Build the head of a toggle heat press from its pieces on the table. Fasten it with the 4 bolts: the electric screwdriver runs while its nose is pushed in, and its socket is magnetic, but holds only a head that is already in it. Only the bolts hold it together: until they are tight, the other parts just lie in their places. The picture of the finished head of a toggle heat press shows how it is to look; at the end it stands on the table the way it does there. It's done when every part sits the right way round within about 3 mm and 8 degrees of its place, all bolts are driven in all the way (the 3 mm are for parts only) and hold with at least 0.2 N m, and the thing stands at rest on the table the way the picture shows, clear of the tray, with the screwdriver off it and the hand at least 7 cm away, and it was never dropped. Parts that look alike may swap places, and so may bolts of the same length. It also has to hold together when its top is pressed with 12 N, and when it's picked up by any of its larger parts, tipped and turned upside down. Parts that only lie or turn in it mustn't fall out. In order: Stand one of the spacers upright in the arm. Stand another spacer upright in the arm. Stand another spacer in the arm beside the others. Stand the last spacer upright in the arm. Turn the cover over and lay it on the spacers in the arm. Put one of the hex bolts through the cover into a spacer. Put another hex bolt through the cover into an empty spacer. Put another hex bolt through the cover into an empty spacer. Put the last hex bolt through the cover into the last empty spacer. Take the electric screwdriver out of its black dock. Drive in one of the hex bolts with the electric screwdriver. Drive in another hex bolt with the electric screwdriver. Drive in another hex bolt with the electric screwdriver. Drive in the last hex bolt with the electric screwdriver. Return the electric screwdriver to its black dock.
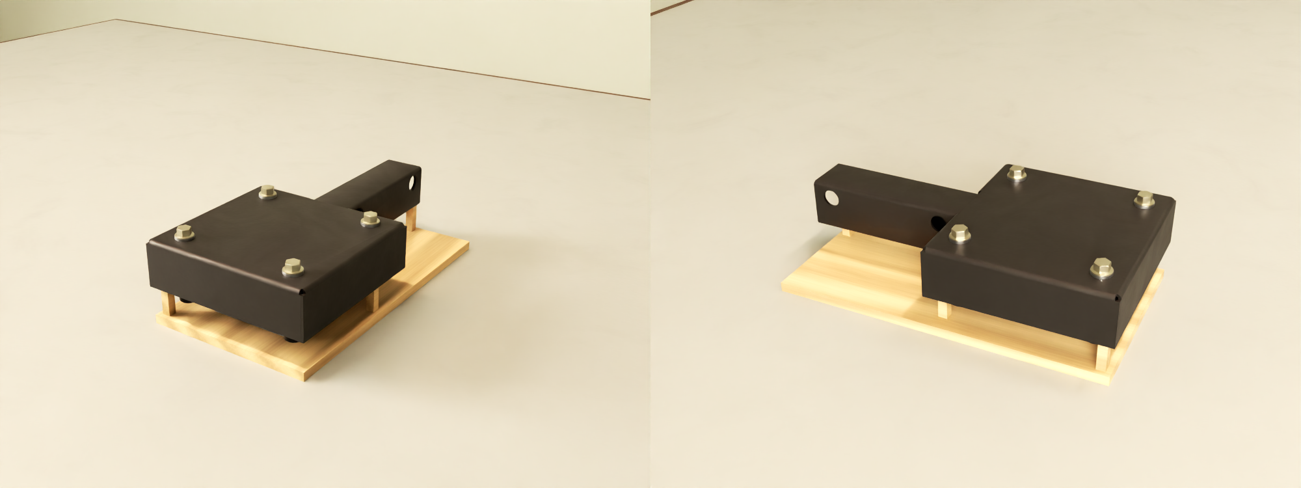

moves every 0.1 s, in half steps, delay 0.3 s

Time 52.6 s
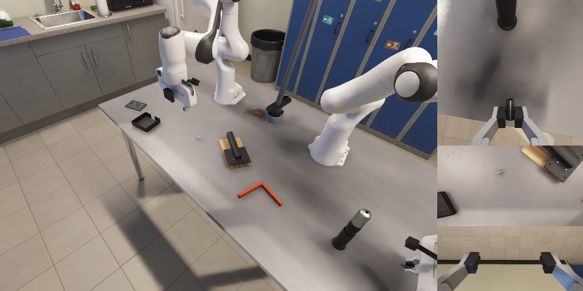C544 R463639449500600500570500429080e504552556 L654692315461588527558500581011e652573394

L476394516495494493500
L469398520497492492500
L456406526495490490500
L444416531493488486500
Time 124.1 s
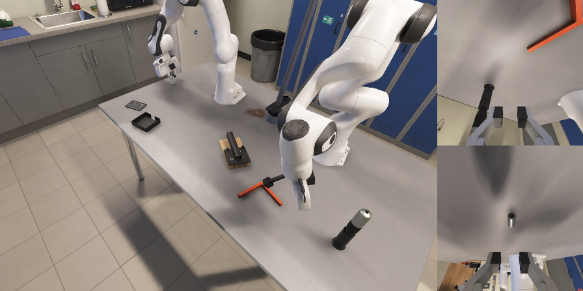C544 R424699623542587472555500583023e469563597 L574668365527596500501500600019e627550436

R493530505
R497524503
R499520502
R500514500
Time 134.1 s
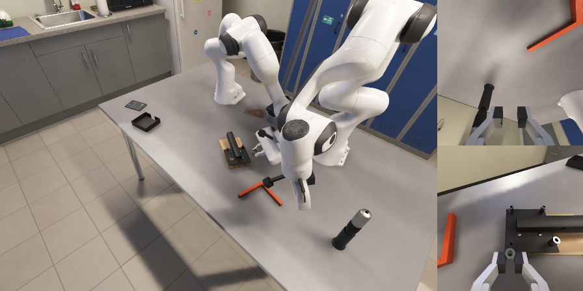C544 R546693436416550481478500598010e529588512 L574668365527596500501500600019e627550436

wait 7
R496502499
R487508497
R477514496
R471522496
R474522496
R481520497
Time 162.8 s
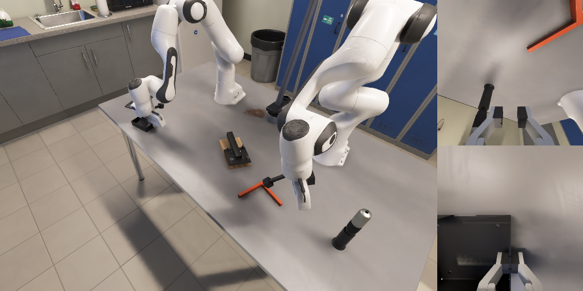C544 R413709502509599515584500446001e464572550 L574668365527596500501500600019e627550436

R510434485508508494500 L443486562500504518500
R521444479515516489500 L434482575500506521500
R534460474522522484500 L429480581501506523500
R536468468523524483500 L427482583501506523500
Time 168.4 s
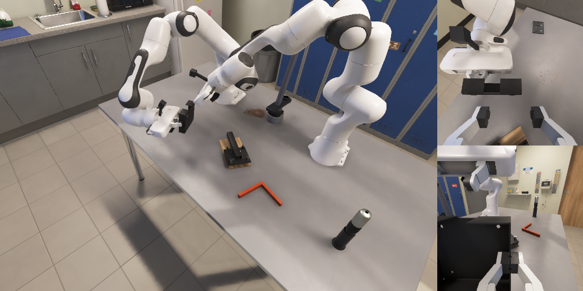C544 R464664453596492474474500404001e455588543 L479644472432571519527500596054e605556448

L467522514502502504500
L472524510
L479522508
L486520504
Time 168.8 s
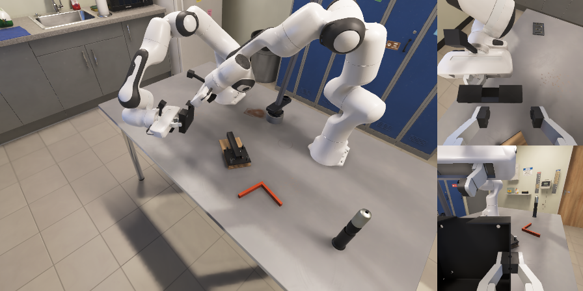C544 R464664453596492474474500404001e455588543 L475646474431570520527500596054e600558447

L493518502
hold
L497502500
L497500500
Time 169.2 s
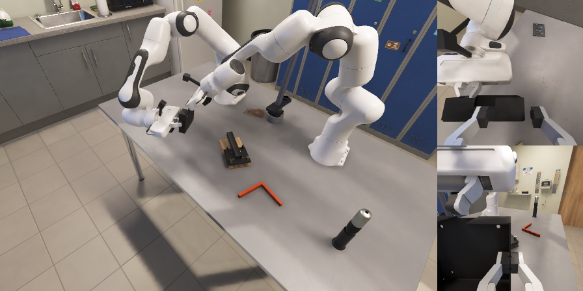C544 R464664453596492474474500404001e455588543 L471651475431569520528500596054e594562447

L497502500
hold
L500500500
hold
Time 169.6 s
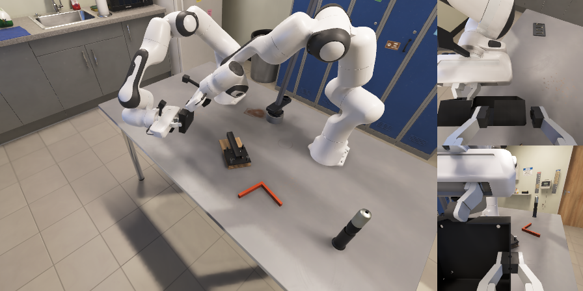C544 R464664453596492474474500404001e455588543 L470652476431569520528500596054e593563446

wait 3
L500502500
L499504502
L499506502
L499504502
L500504500
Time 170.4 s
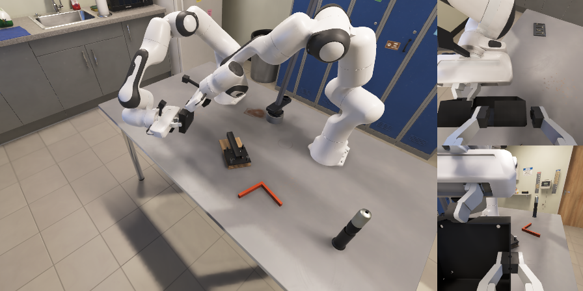C544 R464664453596492474474500404001e455588543 L470652475430569520528500596054e592563446

hold
L500502500
L500500500500500500460
L500500500500500500460
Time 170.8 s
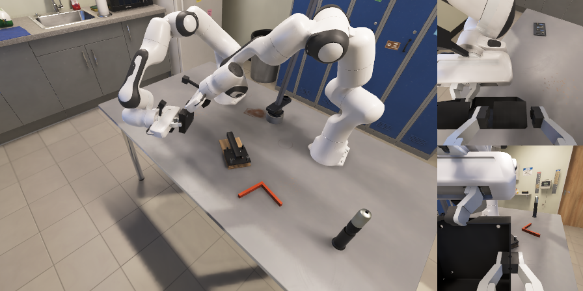C544 R464664453596492474474500404001e455588543 L470653476430569520528500596054e592564446

L500500500500500500460
L500500500500500500460
L500500500500500500490
L500500500500500500490
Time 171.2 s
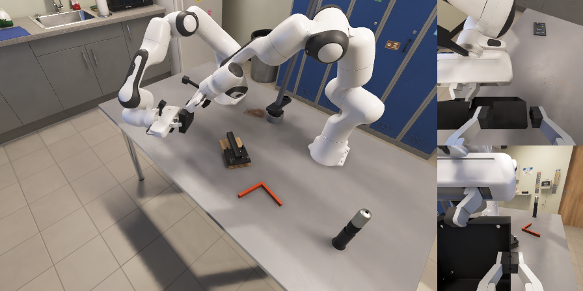C544 R464664453596492474474500404001e455588543 L470654476430569520528500596044e592564446

L500500500500500500490
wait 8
R500500500500500500525
hold
hold
hold
hold
L500496500499500502500
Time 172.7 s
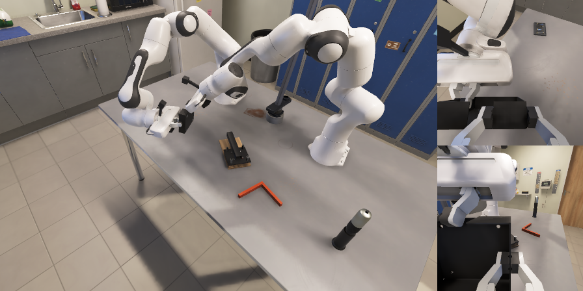C544 R464664453596492474474499404009e455588543 L470654476431569520528500596042e591564446

hold
hold
hold
hold
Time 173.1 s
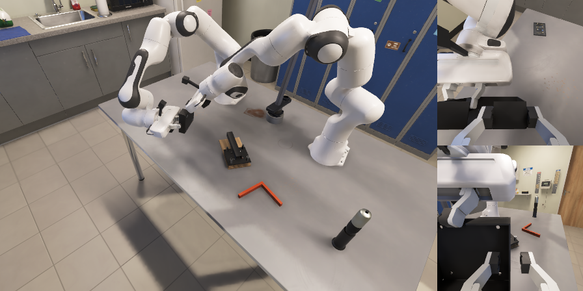C544 R464664453596492474474500404026e455588543 L469654476430569520528500596042e591564446

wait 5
R499500502
R488498505
R471496509
R448494513
R435496520502502501514 L500500500
R434502524504504511500 L501506498497504495500
R445510523507506522500 L504512495495508488500
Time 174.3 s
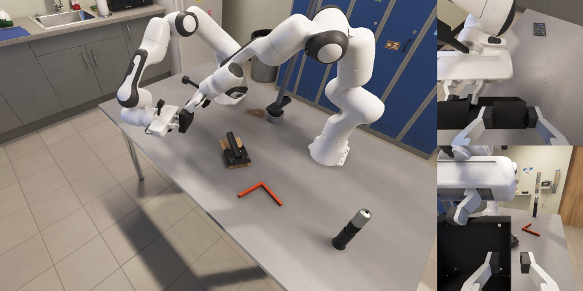C544 R461664454596492474474500404026e454589544 L469654476430569520528500596042e591564446

R459514520509510529500 L504518493493512481500
R467518519511512533500 L506526490490516475500
R470520519512510535500 L508530488487520473500
R469522518514510536500 L509530487487520473500
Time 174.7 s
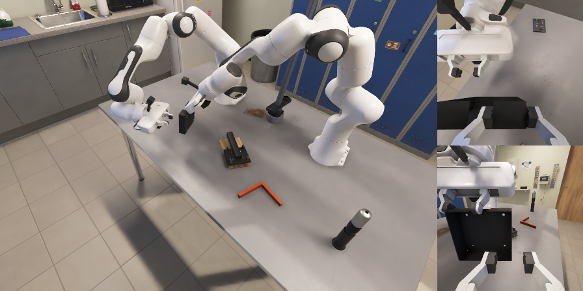C544 R448664458596500471471500404040e452589546 L470655475434572521530500595042e592564447

R469524518514510536500 L508532488485520471500
R470520516514510536500 L508532488485520471500
R470520519515512534500 L508532488484520473500
R469520520516512533500 L508532488483518474500
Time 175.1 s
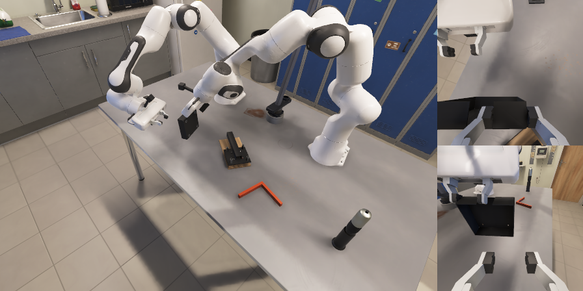C544 R441669463590526465463500407040e457580548 L471662473452585523543500590042e592564451

R469522520518510534500 L506532490480520474500
R469522518518510534500 L505530488480520474500
R470520519518510531500 L506530487479520476500
R473518519516510530500 L506532487479520476500
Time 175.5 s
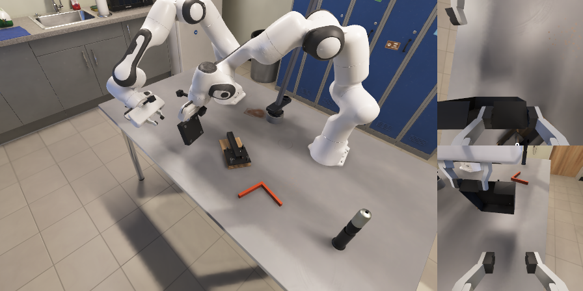C544 R434673466577550461455500410040e464573550 L473669471474595518556499583042e588566452

R480514514513508525500 L505530488477520477500
R485510508510506516500 L506530487476520479500
R490506505506502508500 L505528488476520479500
L505530488473520479500
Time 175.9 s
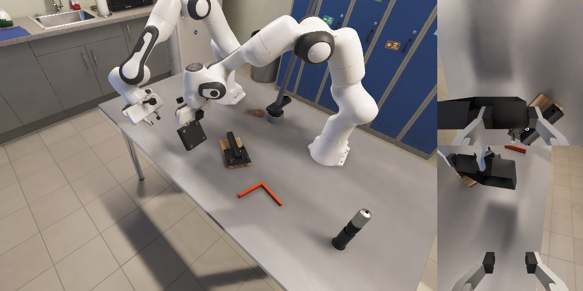C544 R428678471561571464449500414040e469568550 L474676468494600506568500573042e582572454

R503500500502500501500 L505532488473520479500
L505532488473520482500
L505532486472520483500
L505530488472520483500
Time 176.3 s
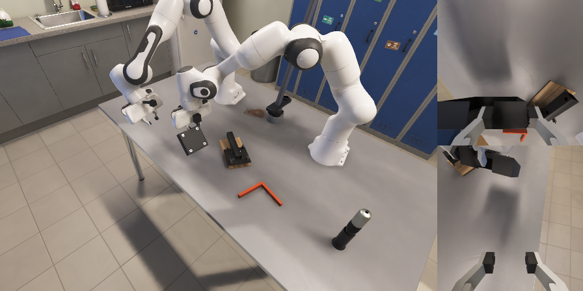C544 R426679472555576466447500415040e471567550 L475683465510599488578499563042e577579457

L506530490471520485500
L505530488469520486500
L504530490469520486500
L504530490469520486500
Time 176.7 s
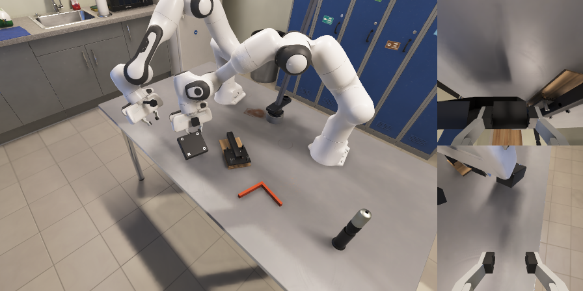C544 R426679472554577466446500416040e471567550 L476690462520593468586499550042e572586462

L503530487470522489500
L503530487468522491500
L504532490470518492500
L504534493474516493500
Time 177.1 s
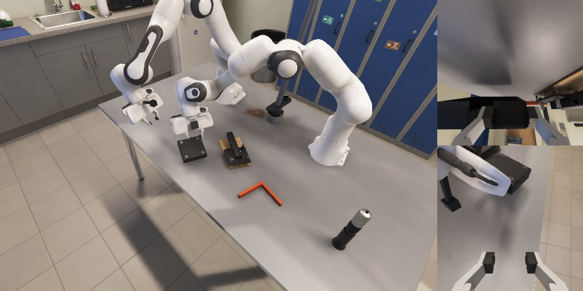C544 R426679472554577466447500415040e471567550 L477696459522581446593499537042e568594468

L502532494481512497500
L501526498
L502516501
hold
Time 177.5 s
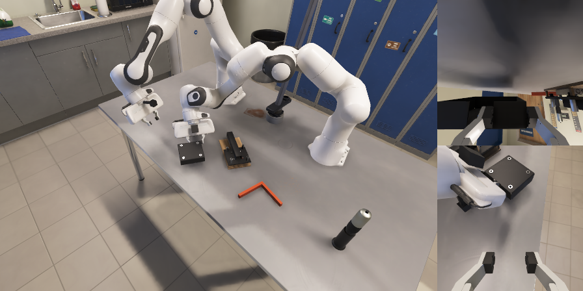C544 R426679472554577466447500415040e471567550 L478703457518567428597499524042e567602474

hold
hold
hold
hold
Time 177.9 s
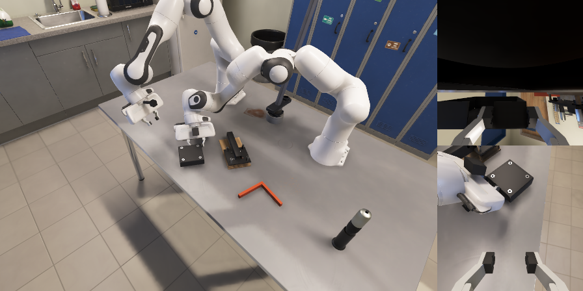C544 R426679472554577466447500415040e471567550 L478707457517564425598500522042e566605475

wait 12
L497502500
L498506499
L500510500
L500510500
L499506502
L499502502
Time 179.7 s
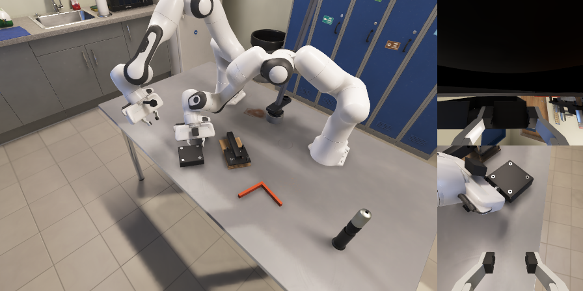C544 R426679472554577466447500415040e471567550 L478708456517564425598500522042e566605475

L499500502
L500502500
hold
hold
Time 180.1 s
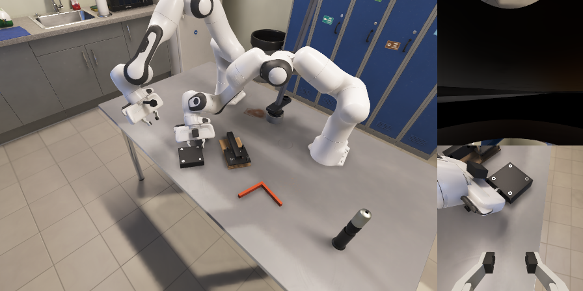C544 R426679472554577466447500415040e471567550 L478709457517564425598500522042e565607475

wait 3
L500500500500500500514
L500500500500500500512
hold
hold
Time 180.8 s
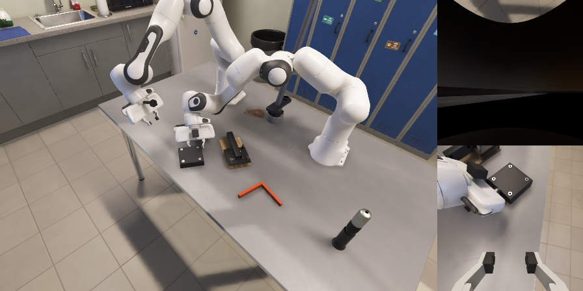C544 R426679472554577466447500415040e471567550 L478709457517564425598500522042e565607475

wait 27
L500500503
L497496516
L495490527500500500486
L495470530
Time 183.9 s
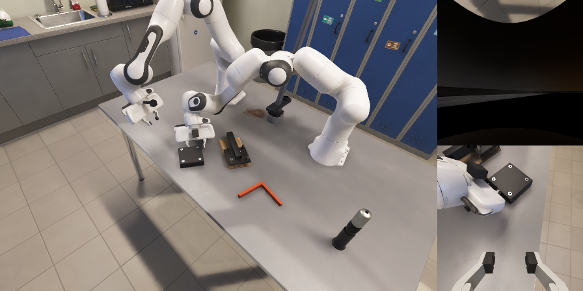C544 R426679472554577466447500415040e471567550 L478709457517564425598500522054e565607475

L498450520504496501500
L502442501514488505500
L509444478523482507500
L513450464527478508500
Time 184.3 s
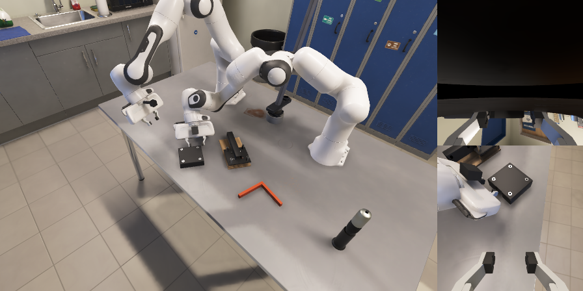C544 R426679472554577466447500415040e471567550 L477707461517564425598500522052e566607477

R501502498 L516452466532478509500
R511508491 L516462469532476512500
R526516483 L515468468531476514500
R544528472 L515480468531476514500
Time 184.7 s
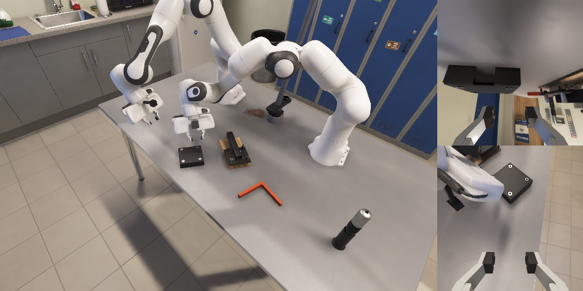C544 R426679472554577466447500415040e471567550 L479695458521575437595501532040e569595471

R557538462 L515488465529476515500
R571546456 L516496464528476517500
R575548454 L515500465528478517500
R571548456 L515502465527478518500
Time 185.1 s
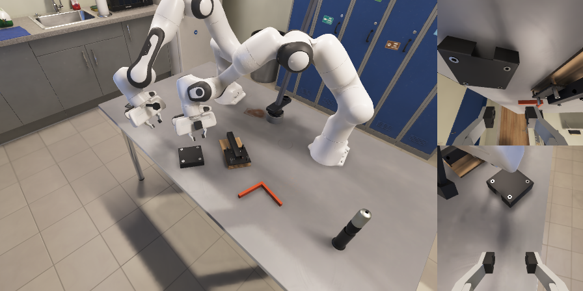C544 R431682468554577466447500415040e472567548 L482688452522588458588501547040e574583461

R560542462500502500500 L516506464525476520500
R543530472 L518510465527476521500
R527518484 L516514464526478522500
R512508492 L515518462523478523500
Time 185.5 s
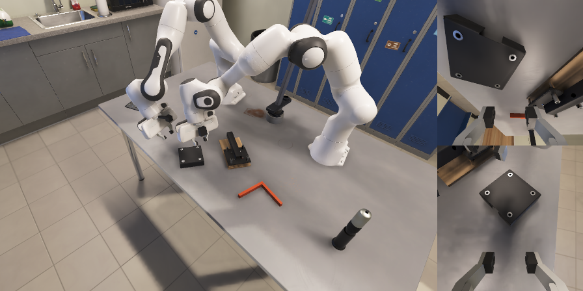C544 R446692459554577466447500415040e473571542 L485688445516597479579500561040e579576452

L513520467523476523500
L512522468521478524500
L512522471519480524500
L510522477514484518500
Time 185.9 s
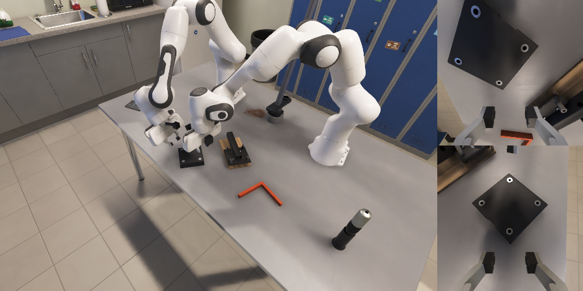C544 R453697455554577465446500416040e473573539 L488691438502600498568500573040e583571445

L507516483508488512500
hold
hold
hold
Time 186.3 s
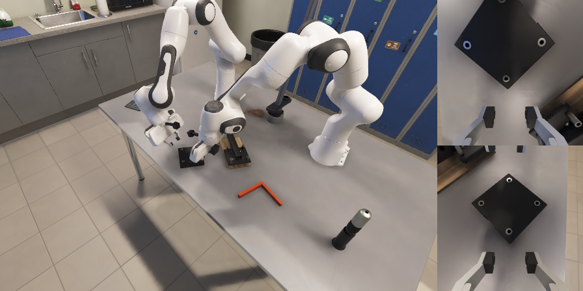C544 R452697455554577465446500416040e473573539 L490695432486598510556500583040e585571438

hold
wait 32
R504504498 L497506500
R507514495e491508498 L495514503
R511526494 L490526505
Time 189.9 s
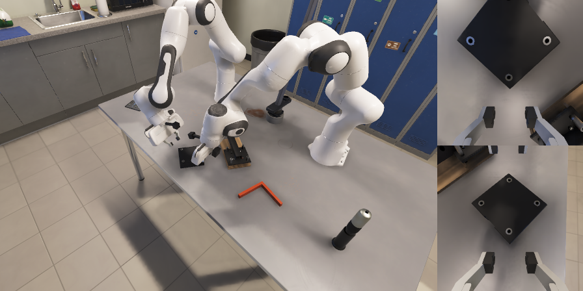C544 R452697455554577465446500416040e473573539 L491696431483598511554500584040e585571437

R512534492 L488534505
R514536491 L489538506
R510536495 L492536506
R505532497 L493530505
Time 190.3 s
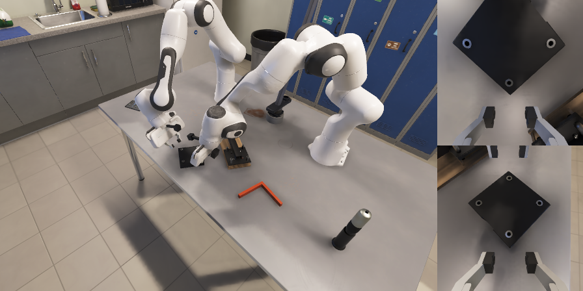C544 R454701454554577465446500416040e472574538 L489700432483598511554500584040e583573437

R504526498 L499524502
R505514497 L496516505
R507506495 L492506506
R508500494 L492500506
